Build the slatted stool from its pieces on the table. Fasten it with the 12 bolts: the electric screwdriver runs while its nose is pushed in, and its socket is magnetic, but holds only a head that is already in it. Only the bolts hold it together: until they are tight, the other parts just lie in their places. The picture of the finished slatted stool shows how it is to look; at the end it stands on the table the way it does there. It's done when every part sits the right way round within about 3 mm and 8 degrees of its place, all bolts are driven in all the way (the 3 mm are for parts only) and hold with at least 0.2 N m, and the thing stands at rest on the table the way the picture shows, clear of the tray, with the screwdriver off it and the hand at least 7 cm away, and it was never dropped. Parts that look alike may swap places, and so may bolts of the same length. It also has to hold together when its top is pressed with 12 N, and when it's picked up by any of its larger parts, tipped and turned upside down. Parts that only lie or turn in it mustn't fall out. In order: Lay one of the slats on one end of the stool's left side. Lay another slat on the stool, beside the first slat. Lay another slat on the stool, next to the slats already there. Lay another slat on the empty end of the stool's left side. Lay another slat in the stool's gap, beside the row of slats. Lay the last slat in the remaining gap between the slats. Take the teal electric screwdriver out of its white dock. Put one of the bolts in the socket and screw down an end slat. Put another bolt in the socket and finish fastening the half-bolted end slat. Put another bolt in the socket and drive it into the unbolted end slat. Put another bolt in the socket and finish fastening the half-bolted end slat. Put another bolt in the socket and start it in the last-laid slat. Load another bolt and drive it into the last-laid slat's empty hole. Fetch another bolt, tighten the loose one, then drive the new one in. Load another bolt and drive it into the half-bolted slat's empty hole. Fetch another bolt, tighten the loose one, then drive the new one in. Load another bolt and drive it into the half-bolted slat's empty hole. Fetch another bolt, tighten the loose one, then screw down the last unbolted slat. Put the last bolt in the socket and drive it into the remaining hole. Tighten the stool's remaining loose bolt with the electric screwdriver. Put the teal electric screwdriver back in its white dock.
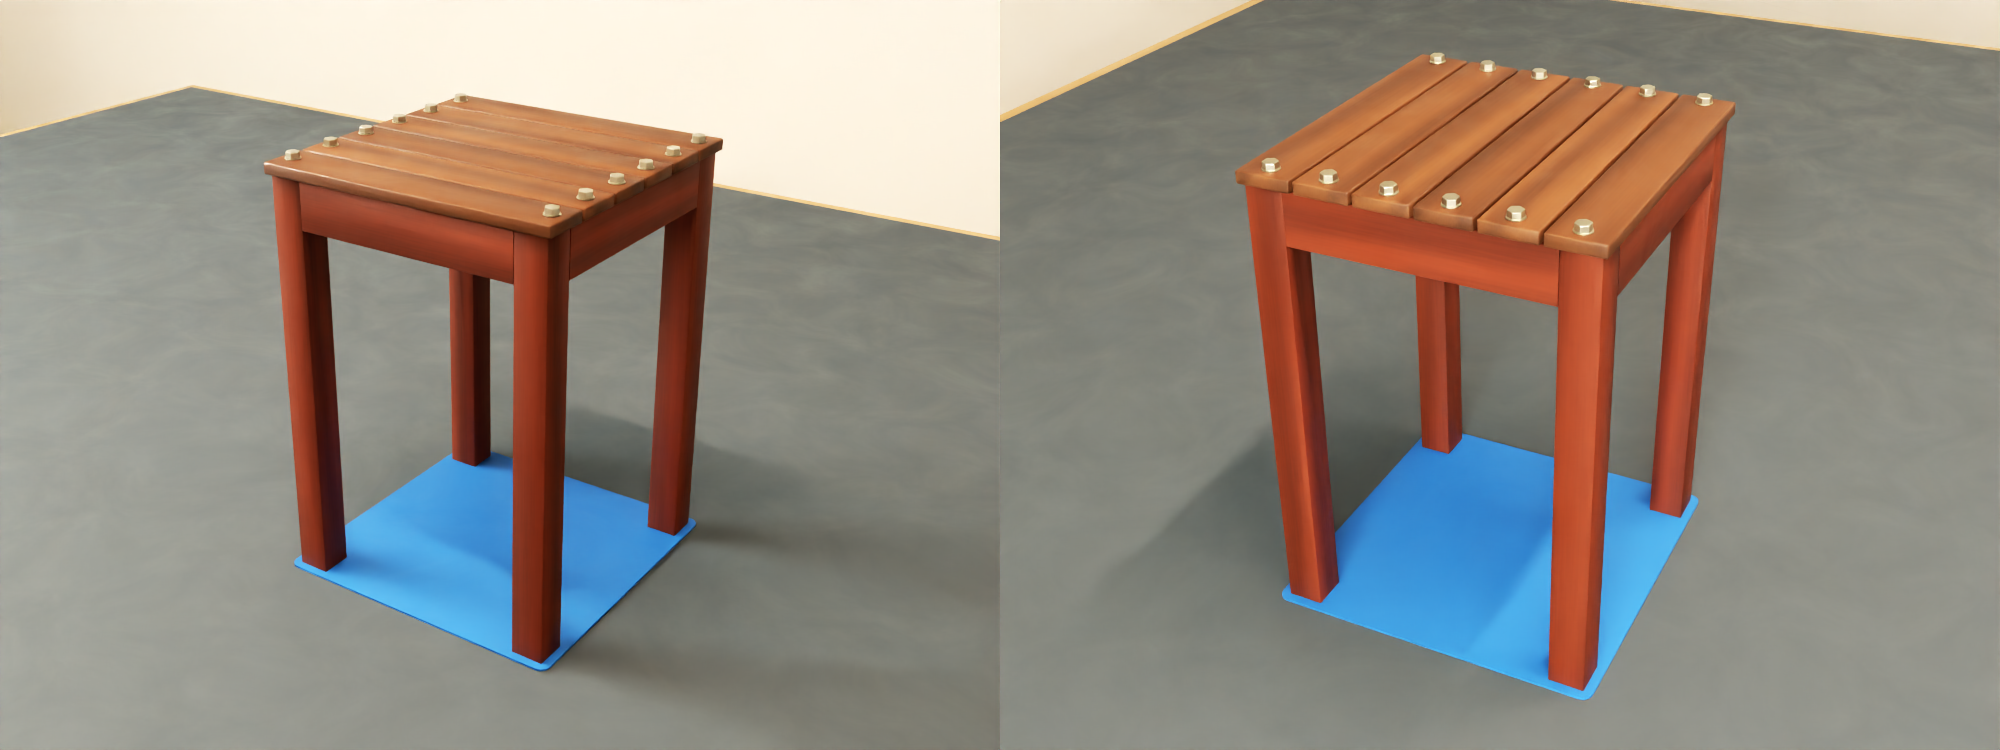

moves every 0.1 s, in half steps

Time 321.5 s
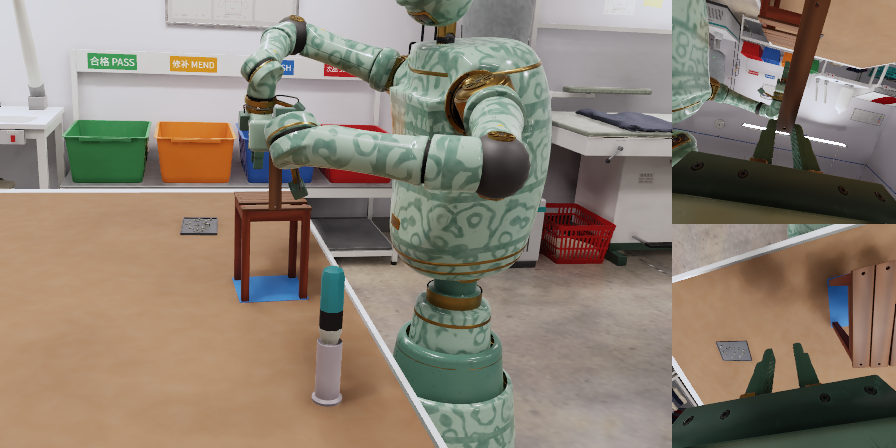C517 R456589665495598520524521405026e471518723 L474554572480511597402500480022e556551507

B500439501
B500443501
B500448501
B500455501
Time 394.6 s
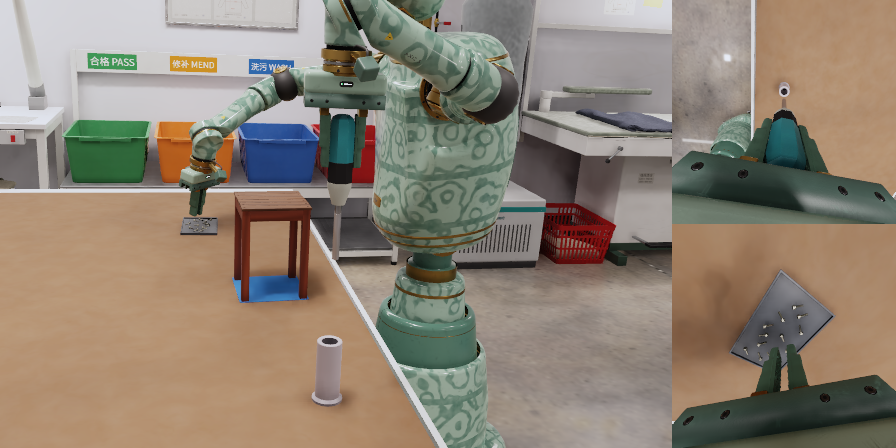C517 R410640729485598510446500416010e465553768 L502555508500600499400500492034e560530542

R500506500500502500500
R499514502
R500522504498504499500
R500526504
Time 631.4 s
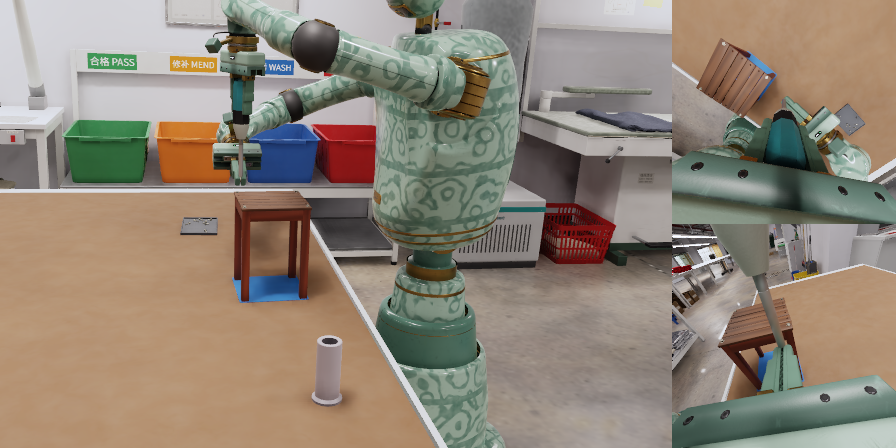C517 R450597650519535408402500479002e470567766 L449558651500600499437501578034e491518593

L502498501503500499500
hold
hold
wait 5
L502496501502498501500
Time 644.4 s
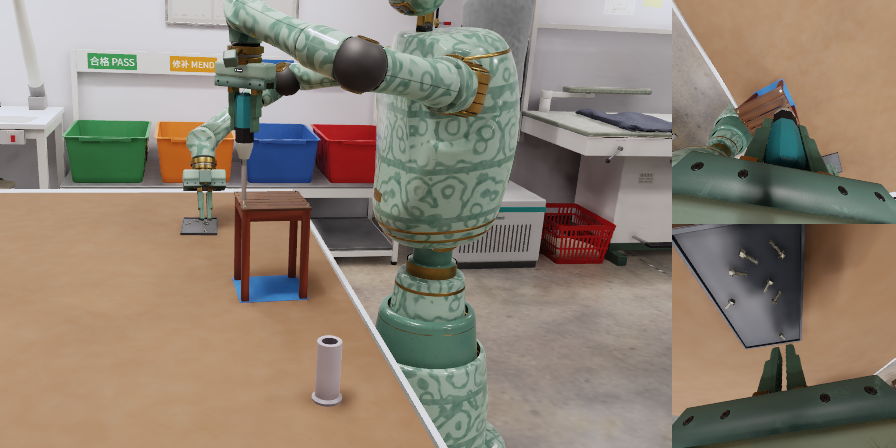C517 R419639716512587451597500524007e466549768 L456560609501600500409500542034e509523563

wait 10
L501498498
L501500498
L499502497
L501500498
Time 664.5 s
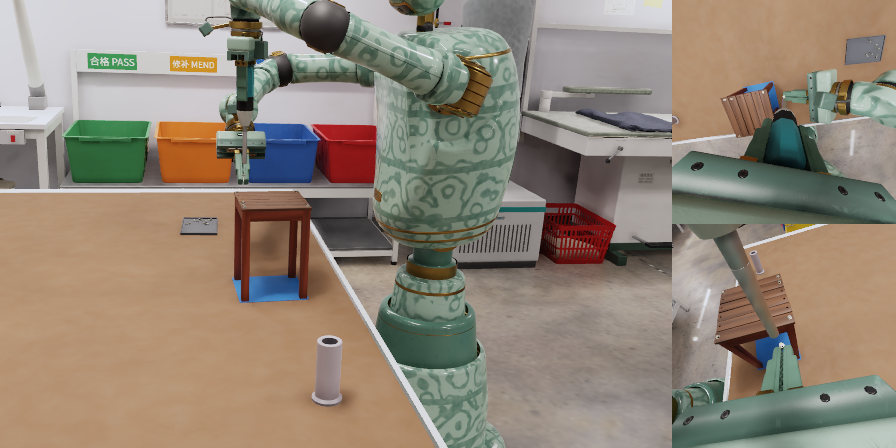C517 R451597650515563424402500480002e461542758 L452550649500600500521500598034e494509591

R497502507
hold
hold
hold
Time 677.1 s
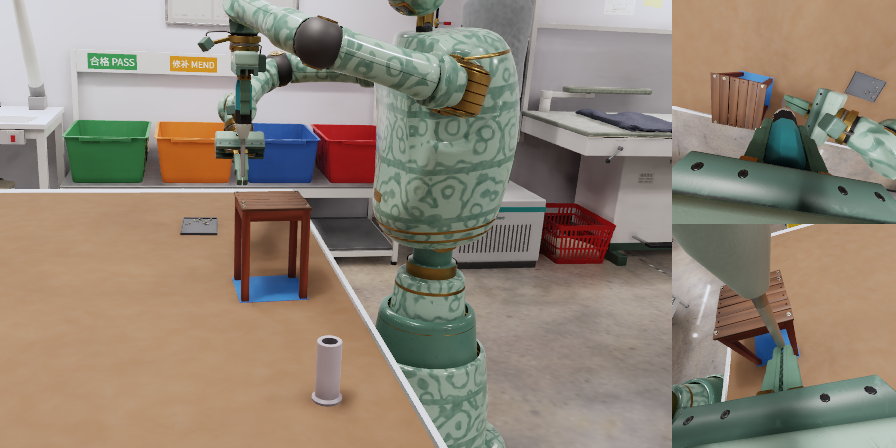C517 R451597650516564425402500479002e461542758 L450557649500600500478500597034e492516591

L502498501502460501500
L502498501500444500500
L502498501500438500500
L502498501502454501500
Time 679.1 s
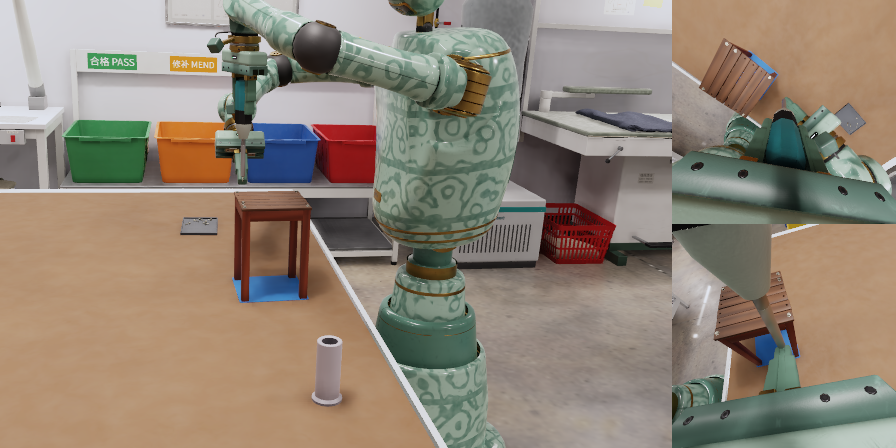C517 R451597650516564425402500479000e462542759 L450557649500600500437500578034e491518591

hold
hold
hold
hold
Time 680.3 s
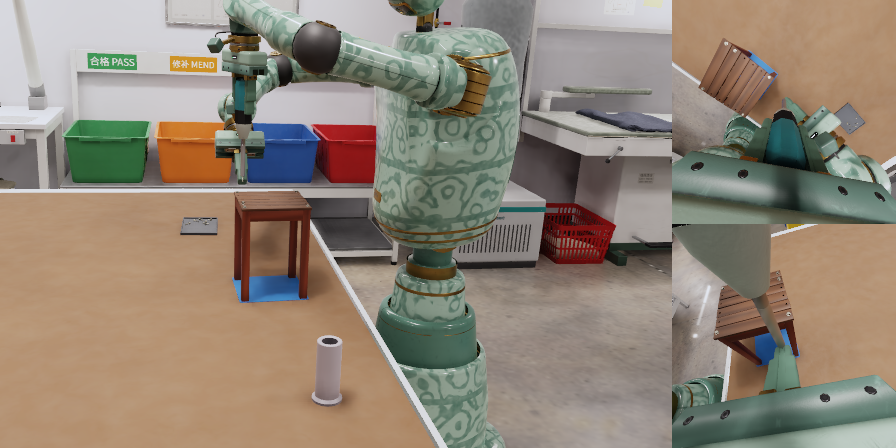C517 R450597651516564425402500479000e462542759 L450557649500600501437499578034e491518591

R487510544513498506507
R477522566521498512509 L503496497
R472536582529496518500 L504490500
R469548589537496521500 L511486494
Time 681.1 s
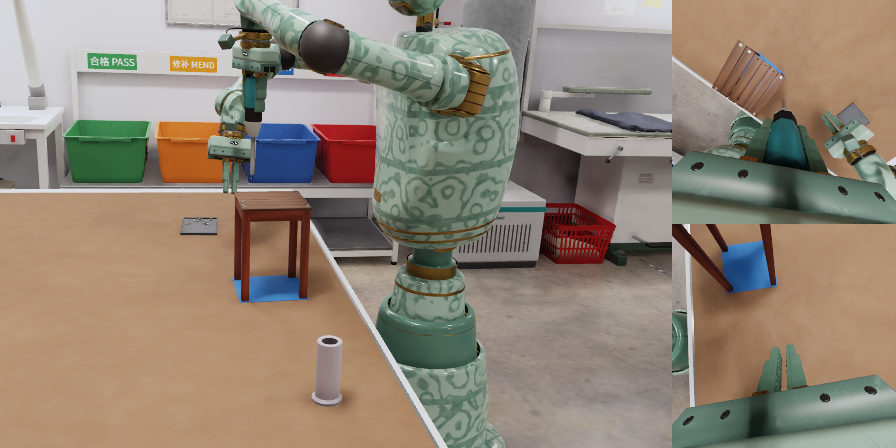C517 R439612682501591458405488471008e464531765 L458555643499600500437499578034e495518583

R465550598542492519500e498476490 L574496439
R465548598545492518500e498494495 L574498437
R465546598545492516500e500514500 L573498434
R465544598544492515500e500526504 L573494436499500497500
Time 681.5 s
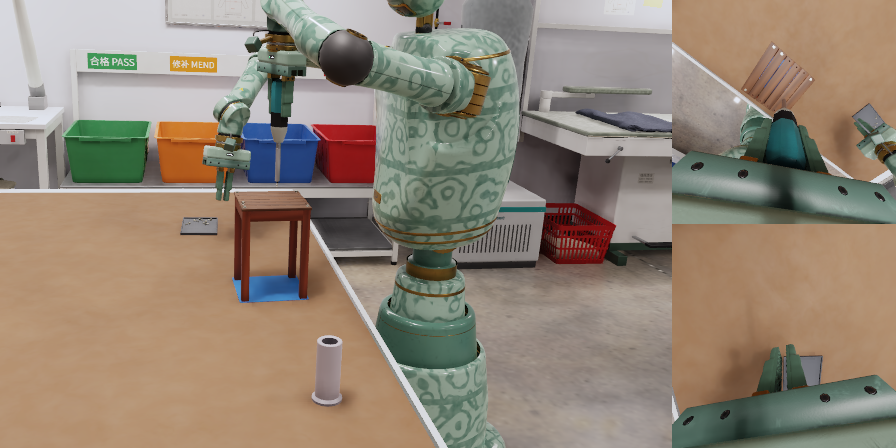C517 R431622703491599487409487461008e464530765 L473555630499600500437499578034e505521568

R466544599544492515500e500532504 L573494441
R467546597544492515500e498534499 L564498450
R465540596544492513500e498530495 L546496461
R470540596543492511500e497534492 L529498474
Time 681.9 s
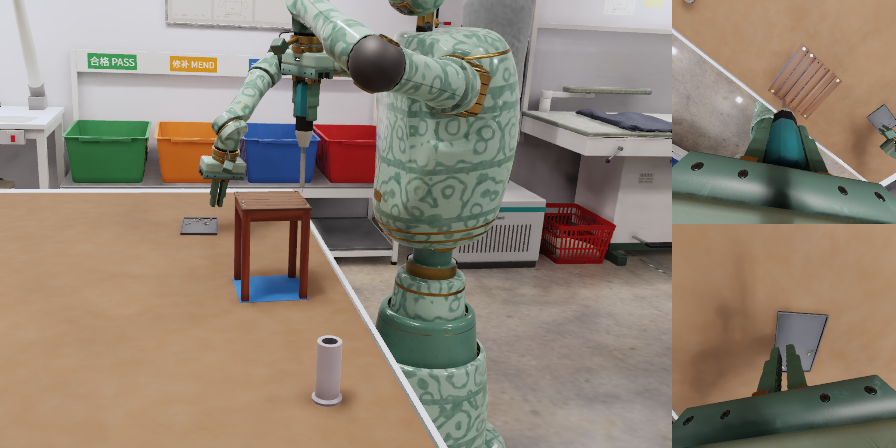C517 R424631723481597516413491452008e464536766 L485555619500600500437500578034e517522557

R472538592542494510500
R475534581537494510500 L503496497
R480526559529494509500
R489514539518496504500
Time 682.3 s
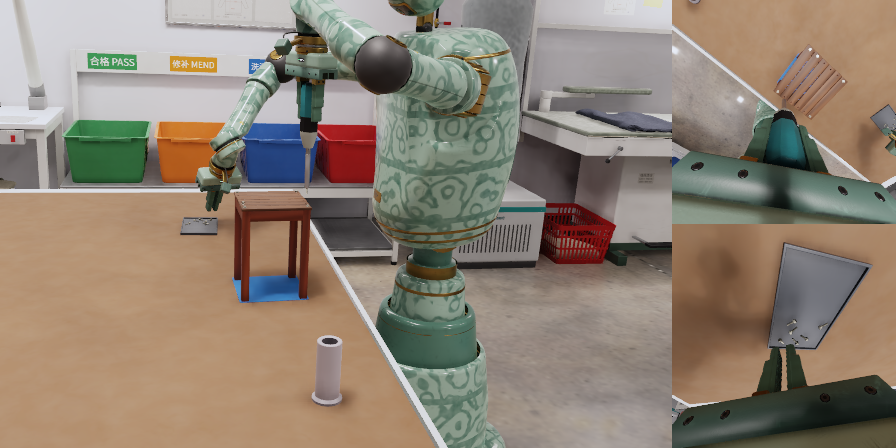C517 R418639740474589539415498447008e463541762 L487555618501600500437500578034e519522556

R496506518508498501500 L502498501
R500502504504500502500
R500500500
hold
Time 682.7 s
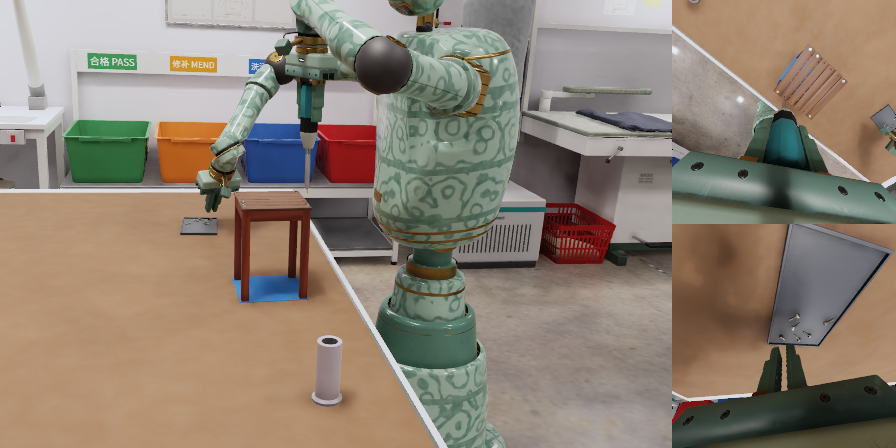C517 R418639742473587542416500446008e462541761 L487555618500600500437500578034e519522556

hold
L502496501
hold
hold
hold
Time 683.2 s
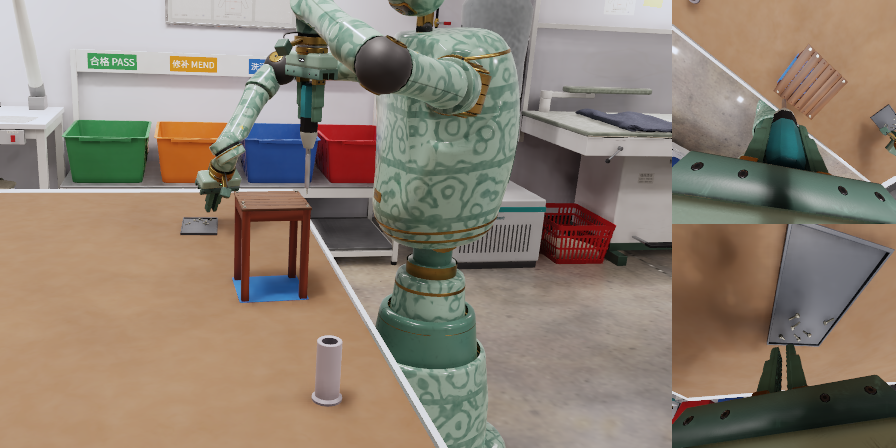C517 R418639742473587542415500447008e462541761 L487555618501600500437500578034e519522556

hold
hold
hold
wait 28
L502498501
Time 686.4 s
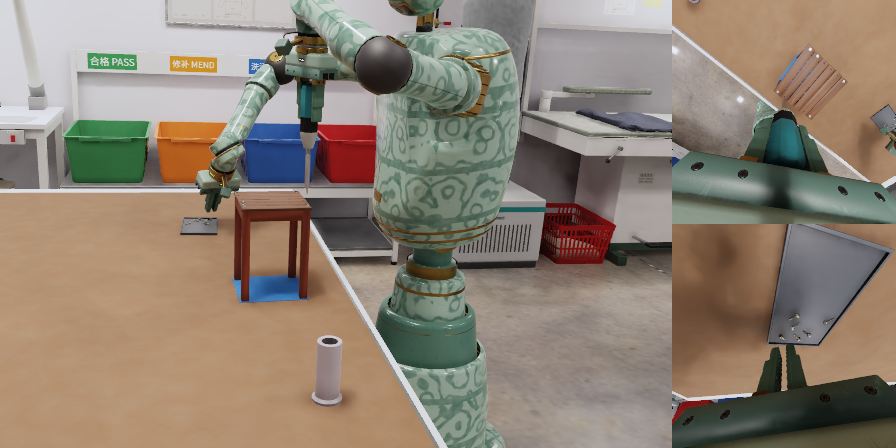C517 R418639742473587542415500447008e462541761 L487555618500600500437500578034e519522556

L500506500
L500514500
L500518500
L500514500
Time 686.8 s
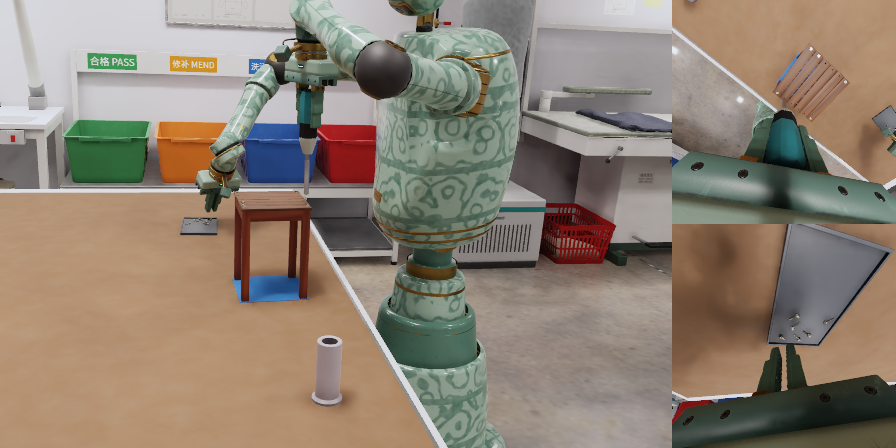C517 R418639742473587542415500447008e462541761 L487558618500600500437500578034e519524556

L500506500
hold
hold
hold
hold
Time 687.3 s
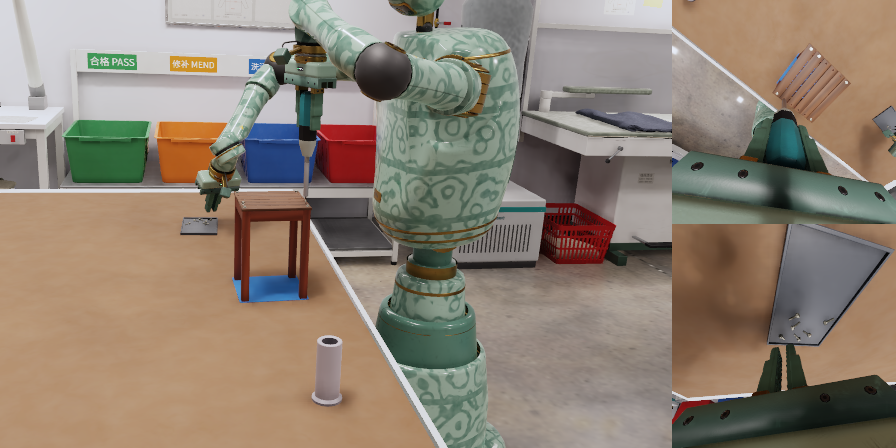C517 R418639742473587542415500447008e462541761 L486559617500600500437500578034e519525555

hold
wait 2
L502500501
L502502501
L501502498
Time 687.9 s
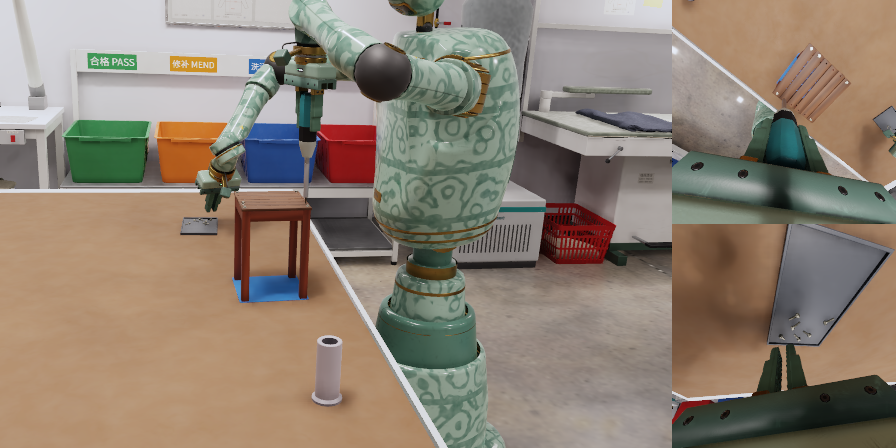C517 R418639742473587542415500447008e462541761 L487560617500600500437500578034e519525555

hold
hold
L502498501
L504498502
L503498503
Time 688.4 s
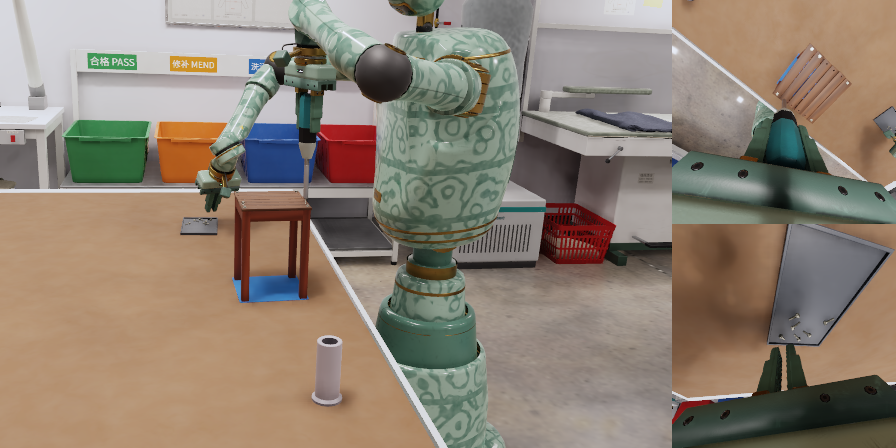C517 R418639742473587542415500447008e462541761 L487560617501600500437500578034e519525555

hold
hold
L500498500
L503500499
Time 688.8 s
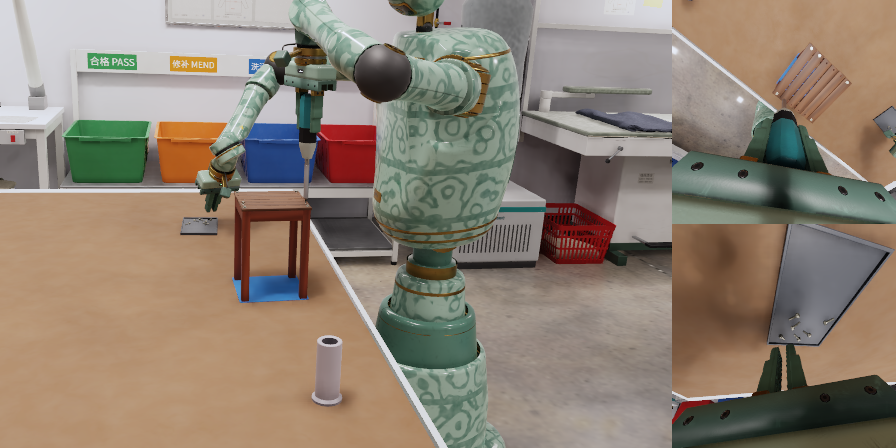C517 R418639742473587542415500447008e462541761 L487560618500600500437500578034e518525555

hold
hold
hold
hold
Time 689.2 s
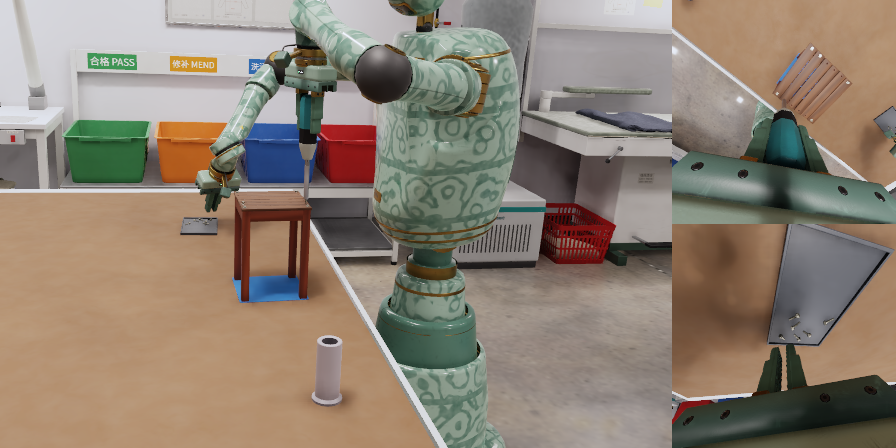C517 R418639742473587542415500447008e462541761 L487560617500600500437500578034e519526555

hold
hold
hold
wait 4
L500498500
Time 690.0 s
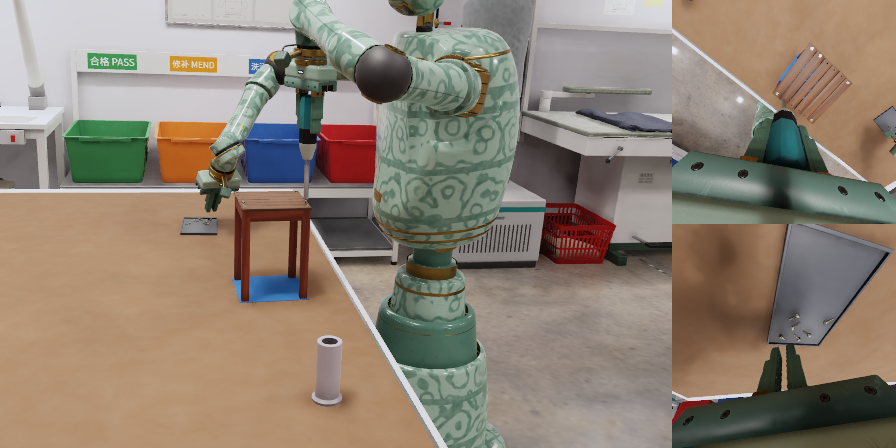C517 R418639742473587542415500447008e462541761 L487560617500600500437500578034e519526555

L500500500
hold
L502500501
L502500501
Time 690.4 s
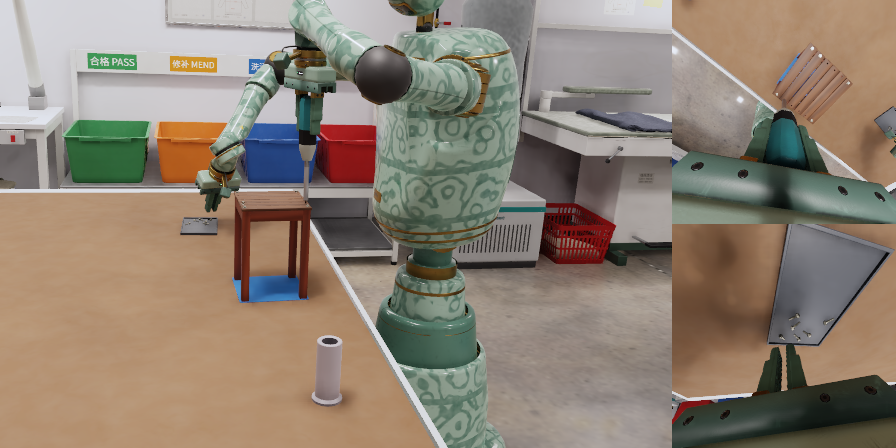C517 R418639742473587542415500447008e462541761 L487561617501600500437500578034e519526555

L502500501
hold
L502498501
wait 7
L501498503
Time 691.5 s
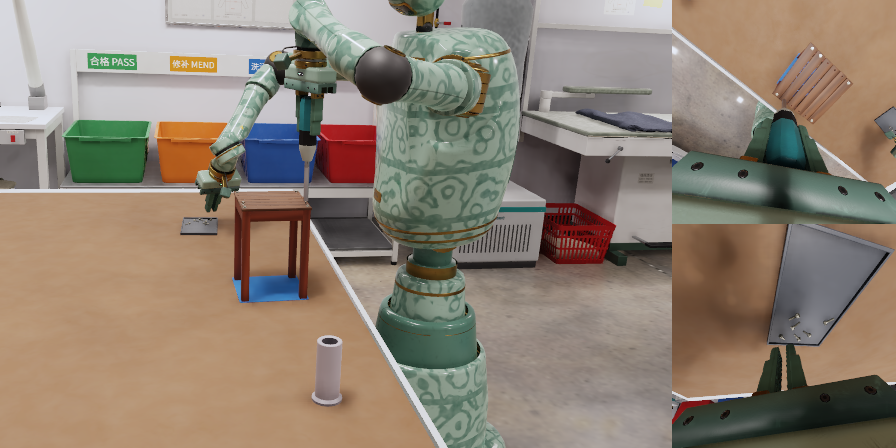C517 R418639742473587542415500447008e462541761 L487561617500600500437500578034e519526555

L500498504
L500498500
L500500496
L503500497
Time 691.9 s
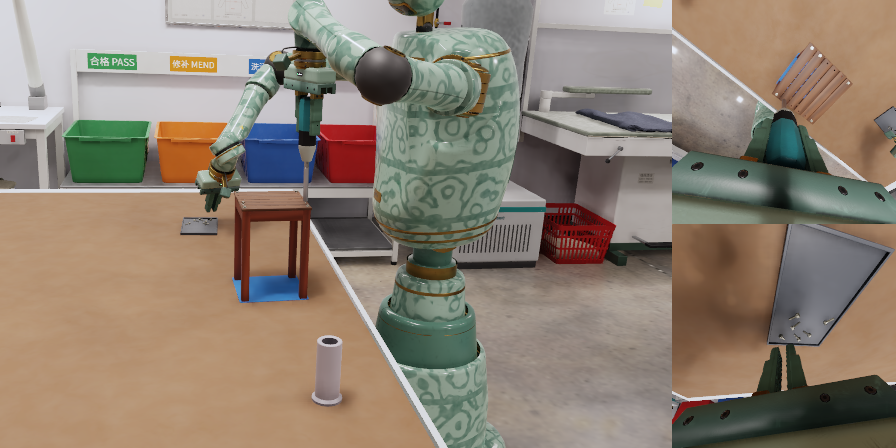C517 R418639742473587542415500447008e462541761 L486562617501600501437500578034e519526555

L505498502
L501500503
L497500501
L501498498
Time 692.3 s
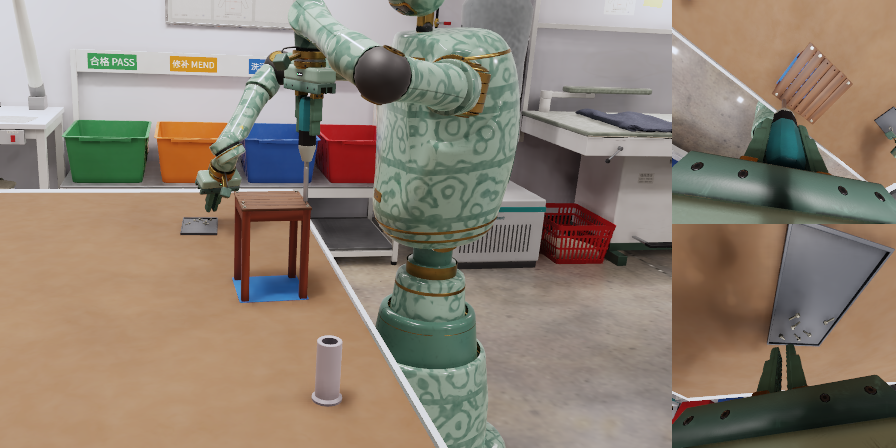C517 R418639742473587542415500447008e462541761 L486562618501600500437500578034e518526555

L504498495
L503500497
L502500501
hold
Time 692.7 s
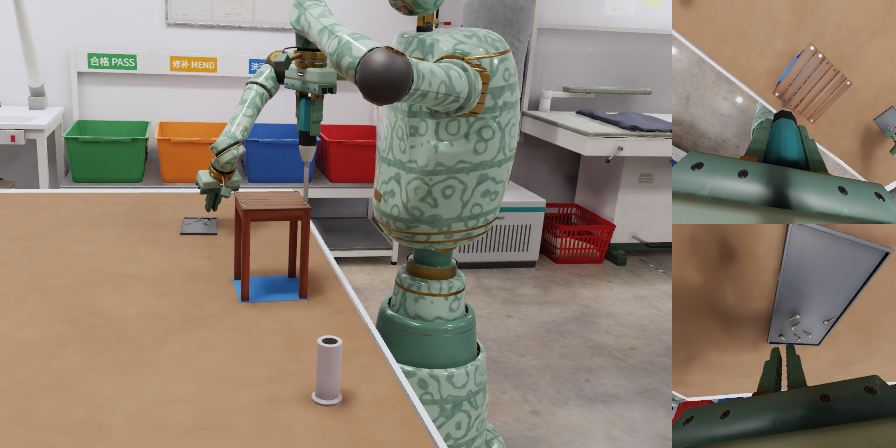C517 R418639742473587542415500447008e462541761 L487562617500600500437500578034e519526555

hold
hold
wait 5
L500500500
L497498501
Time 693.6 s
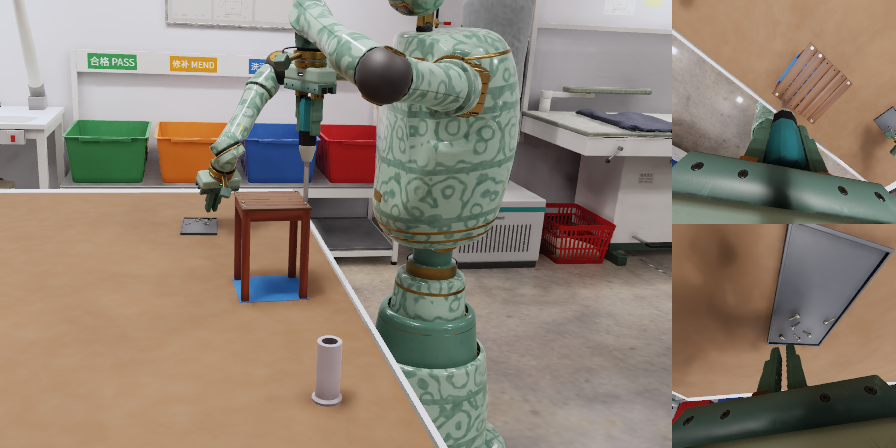C517 R418639742473587542415500447008e462541761 L487562617500600500437500578034e519526555

hold
L501498498
L503496497
L504498502
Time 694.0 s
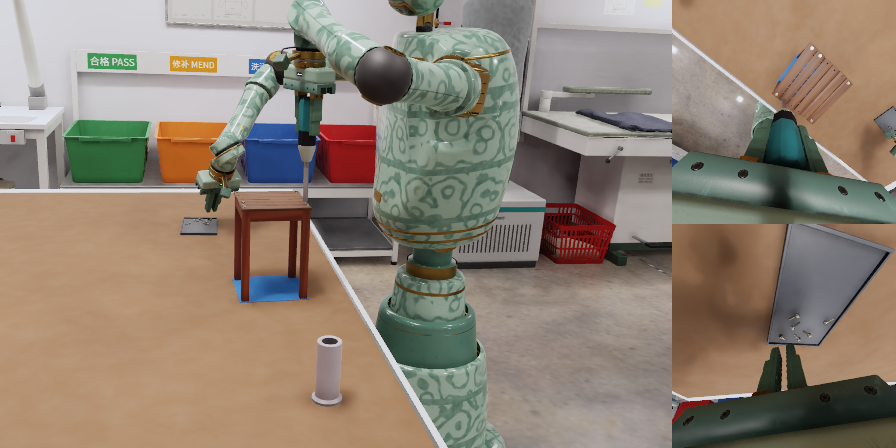C517 R418639742473587542415500447008e462541761 L486561617501600501437500578034e519526555

hold
L498498499
L499498497
L505498498
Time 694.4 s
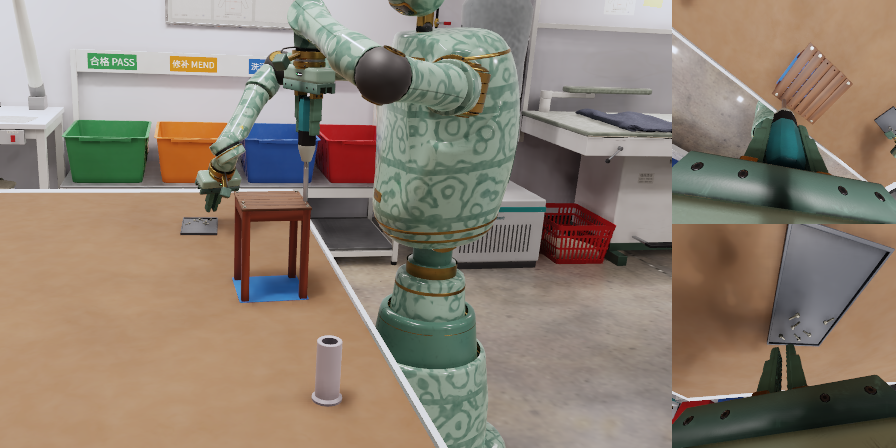C517 R418639742473587542415500447008e462541761 L486562617501600501437500578034e519526555

hold
L504498502
L499498502
hold
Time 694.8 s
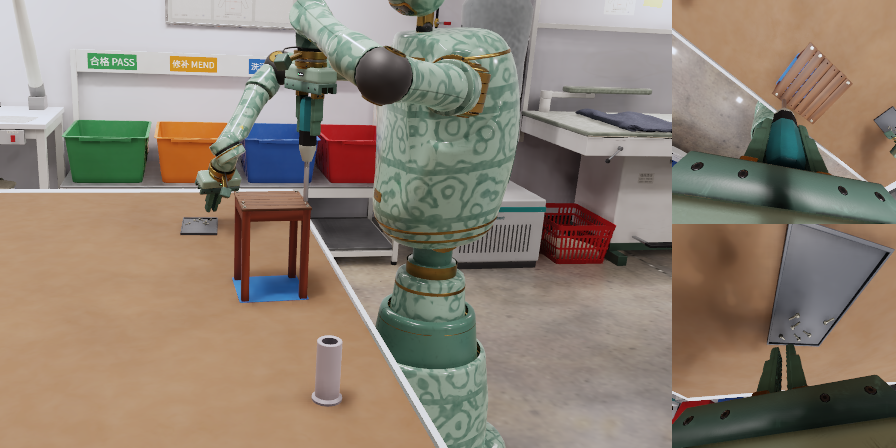C517 R418639742473587542415500447008e462541761 L487562618500600500437500578034e519526555

hold
hold
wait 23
R500500500 L502502501
R499502502 L502506501
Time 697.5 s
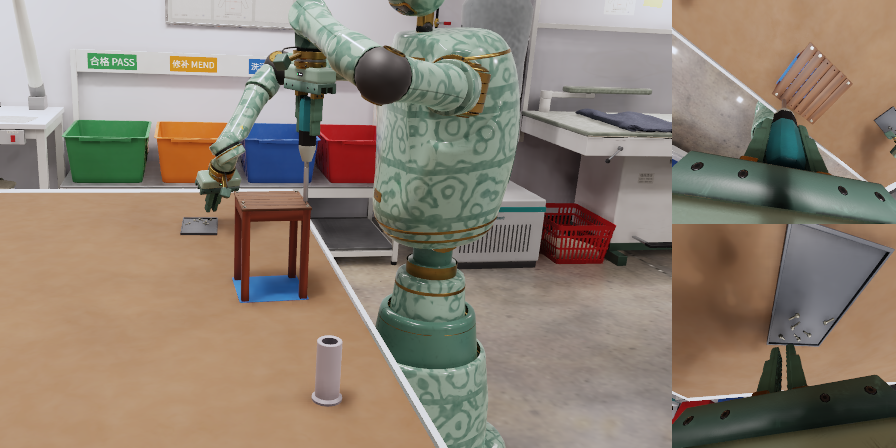C517 R417640742473587542415500447008e462541761 L486562618500600500437500578034e519526555

R499504502 L502508501
R498506504 L501508498
R498506504 L501508498
R498508504
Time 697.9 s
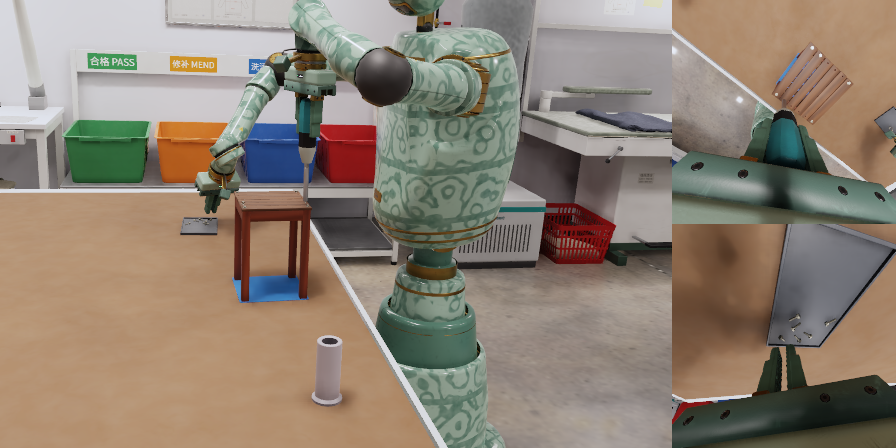C517 R417641743473587542415500447008e462542761 L486562618500600500437500578034e519527555

R498508504
R498510504 L501506498
R498508504
R498508504 L503506499
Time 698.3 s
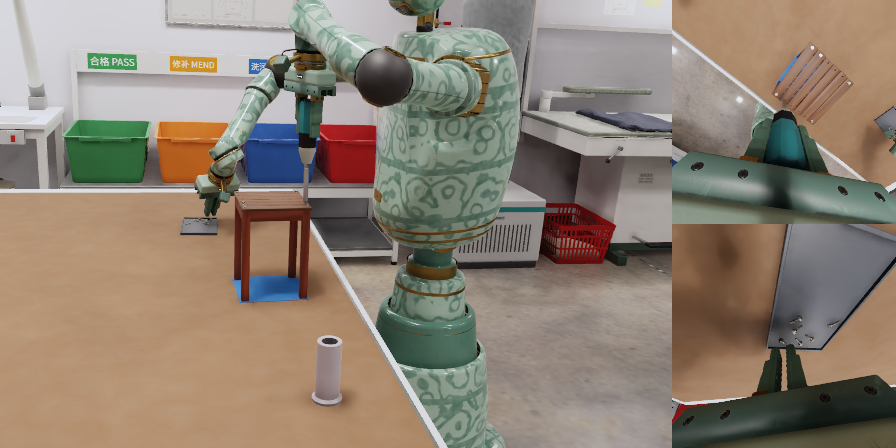C517 R417643744473587542415500447008e462544761 L486563617500600500437500578034e519527555

R496508505499498502500 L502506501
R496508505
R498508505
R498508504
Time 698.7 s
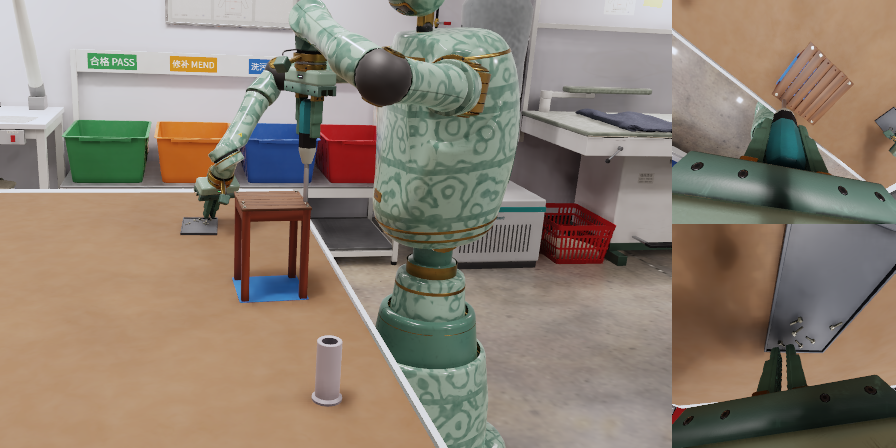C517 R416645745472587542416499446008e463545761 L487563618500600500437500578034e519527555

R498506504 L501506498
R497506501
R499504502
R499504502 L502506501
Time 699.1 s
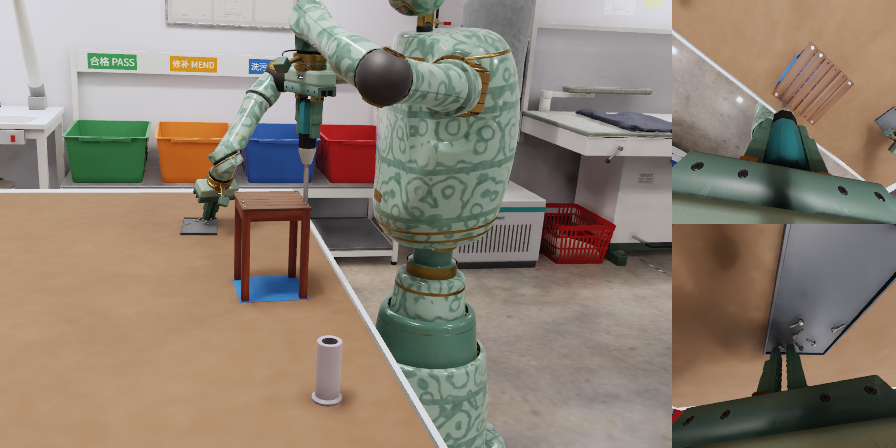C517 R416646745472587542416499446008e463547761 L486563618500600500437500578034e519527555

hold
R500500500
R500500500500500500492
hold
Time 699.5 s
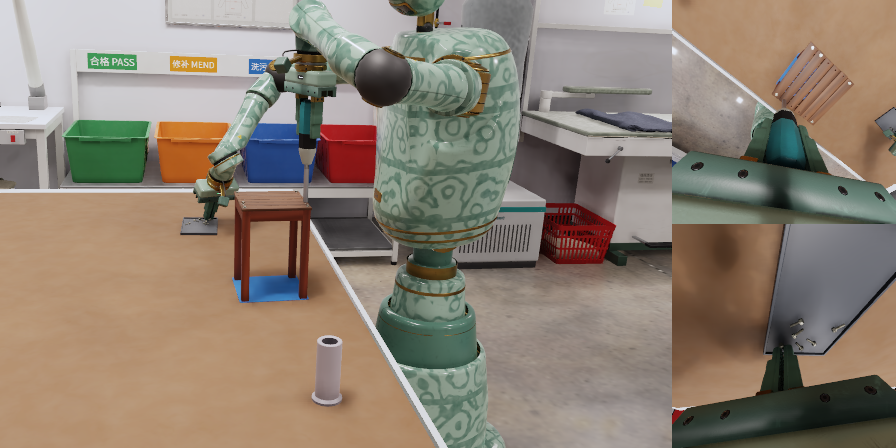C517 R415646745472587542416499446002e463547761 L487563618500600500437500578034e519527555

hold
hold
L501506498
hold
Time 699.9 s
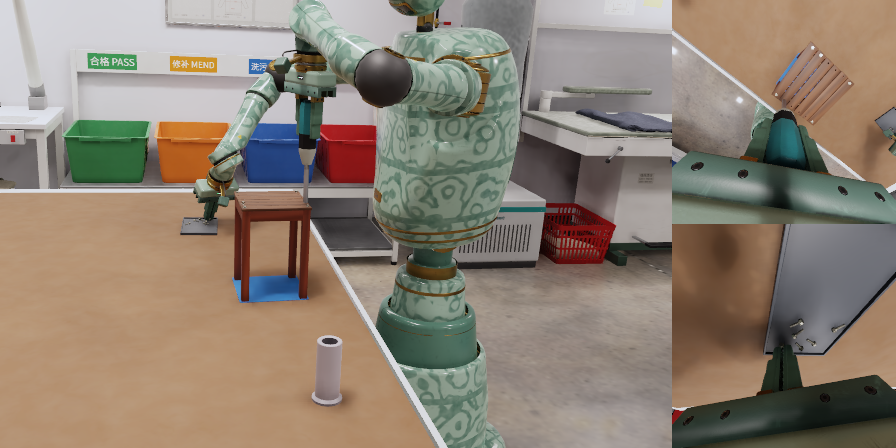C517 R415646745472587542416499446002e463547761 L487563618500600500437500578034e519527555

hold
L502506501
hold
hold
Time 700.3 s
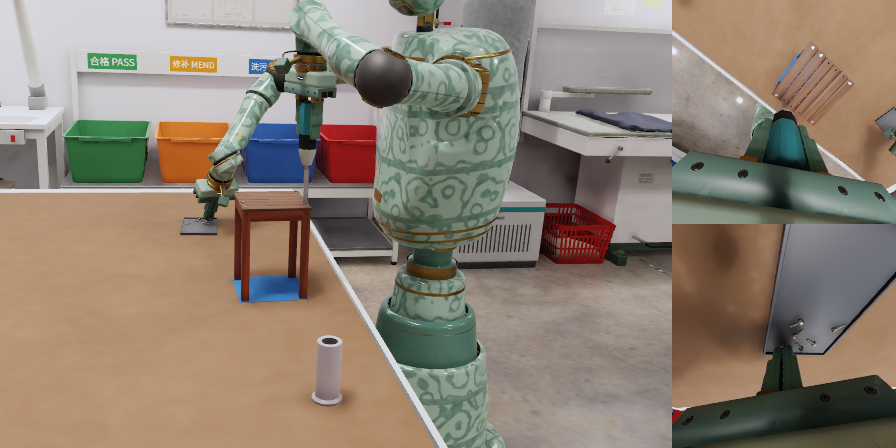C517 R415646745472587542416499446002e463547761 L487563618500600500437500578034e519527555

L501506498
hold
hold
L502506501
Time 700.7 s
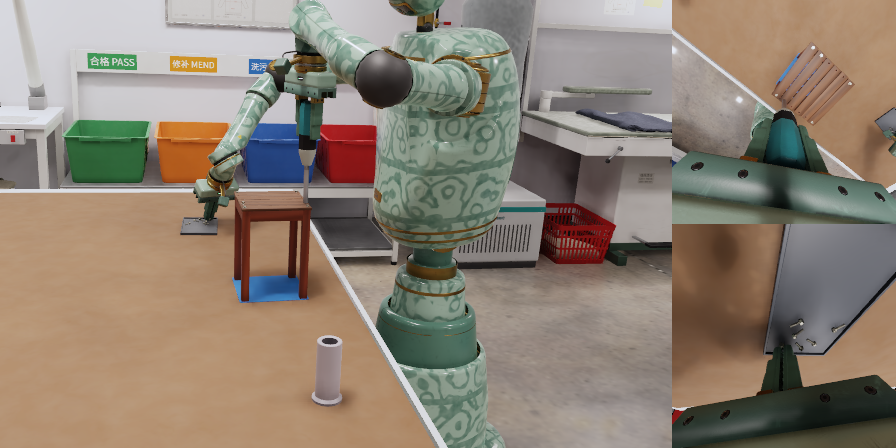C517 R415646745472587542416499446002e463547761 L487564617500600500436500577034e519527555

hold
hold
hold
hold
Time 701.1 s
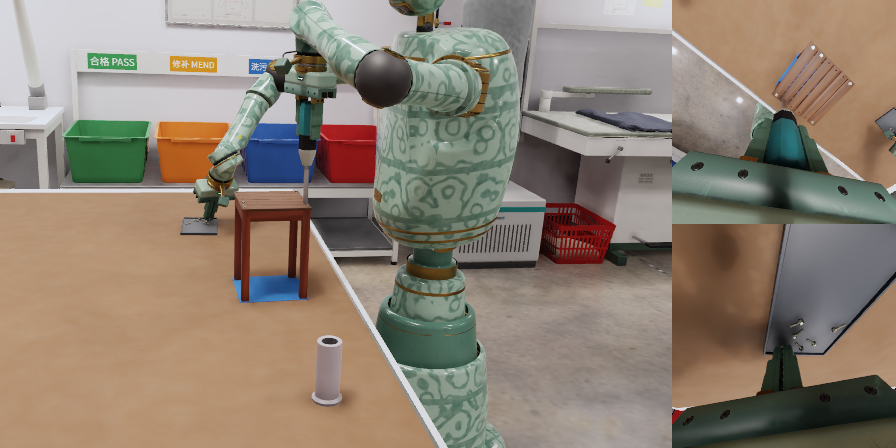C517 R415646745472587542416499446002e463547761 L487564618500600500437500578034e519527555

hold
hold
hold
hold
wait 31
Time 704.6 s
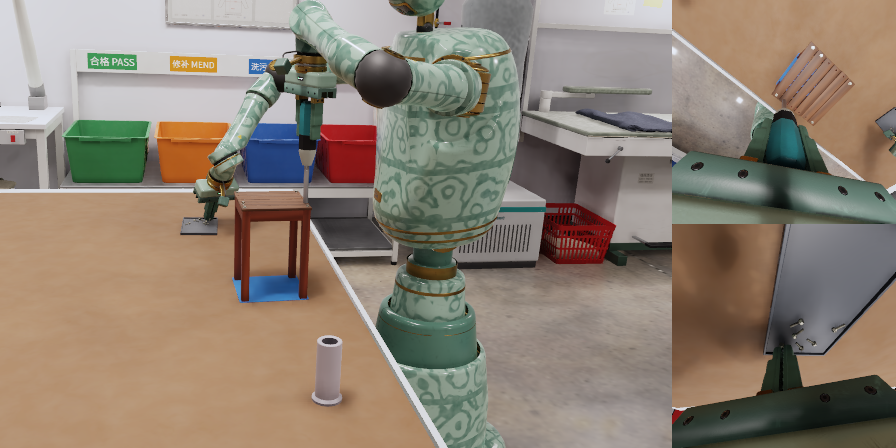C517 R415646745472587542416499446002e463547761 L487564618500600500437500578034e519527555

hold
hold
hold
hold
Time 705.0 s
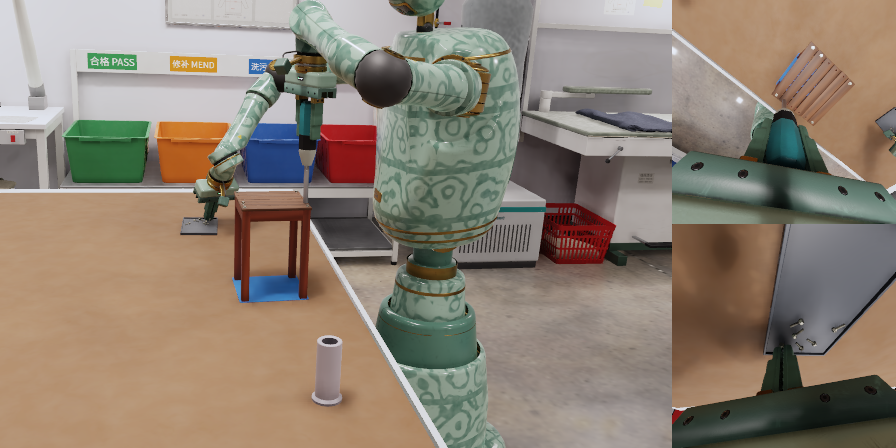C517 R415646745472587542416499446002e463547761 L487564618500600500437500578034e519527555

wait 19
R500500500
R501494498
R502486496 L500504500
R504468491498500499500 L500502500
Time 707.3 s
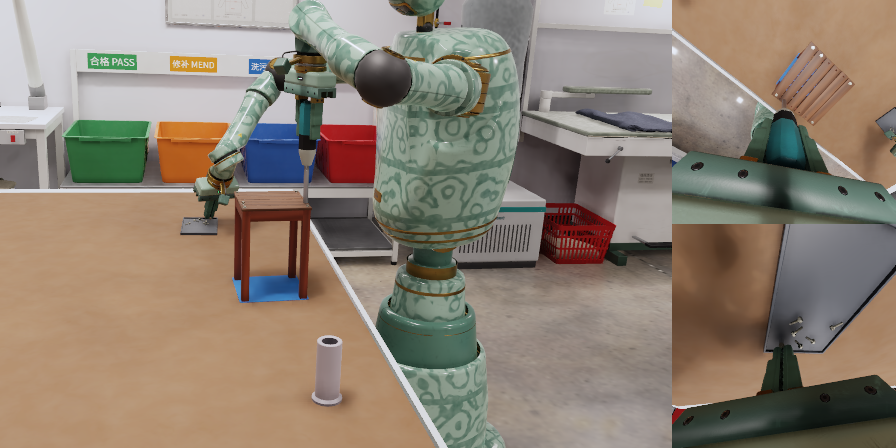C517 R416644745472587542416499446002e463546761 L487563618500600500437500578034e519527555

R509450484 L502500501
R514440469489504500500 L503500499
R518438451480506500500 L503500499
R525440430470506498500
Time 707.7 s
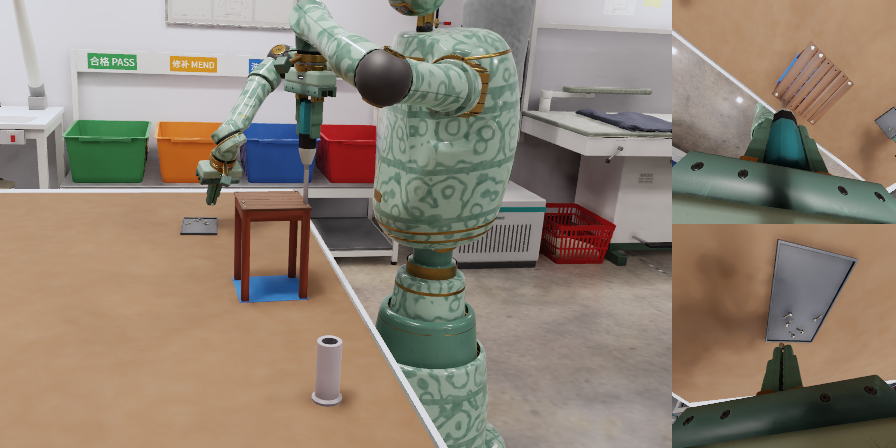C517 R419632737473590533415494448002e463538765 L487563618500600500437500578034e519527555

R529446410462508496500
R534450401458510496500
R533452398455510497500
R534452399456510496500
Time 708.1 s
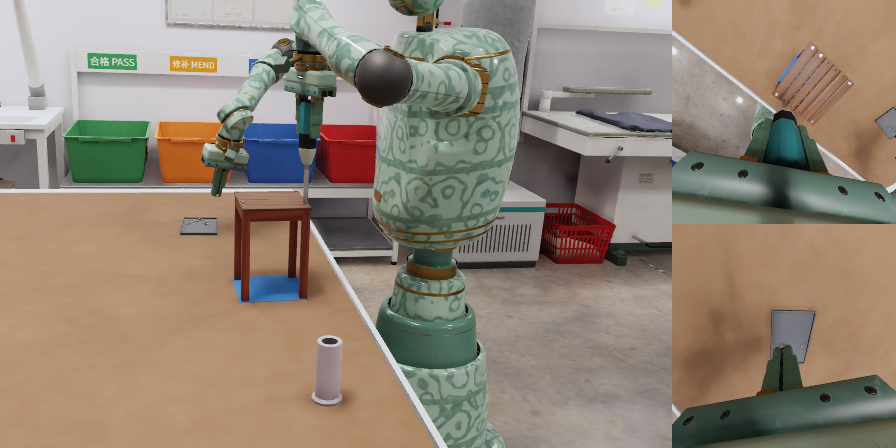C517 R425622716476597507411481458002e465534770 L487563618500600500437500578034e519527555

R537450398455510493500
R537448398456508491500
R536446400456508491500
R534446399455510488500
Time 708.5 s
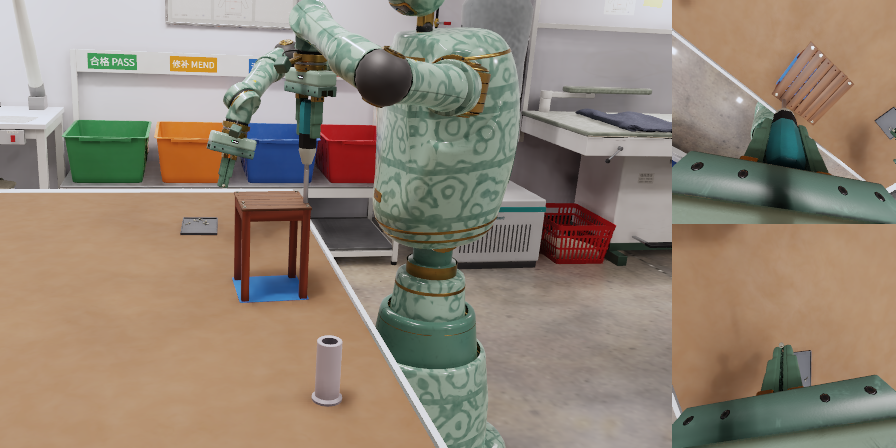C517 R433611696481596478408475470002e466535772 L487563618500600500437500578034e519527555

R534446399456510487500
R535446397456508487500
R536444396456508485500
R537444398456508485500
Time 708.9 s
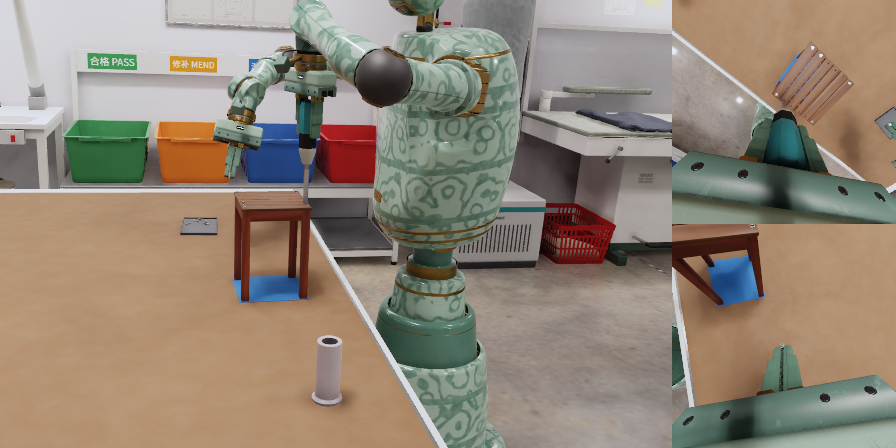C517 R440599674489587451404478484002e466539771 L487563618500600500437500578034e519527555

R536446400457508483500
R539454399457506483500
R540464397458506481500
R541480395459506479500
